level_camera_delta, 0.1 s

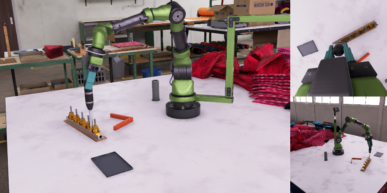R -245 314 1250, -31 94 -11, -33 0 94, 33. Camera 540, -1 29 96, 100 4 0

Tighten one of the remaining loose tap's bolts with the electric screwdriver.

R500503500500500500467
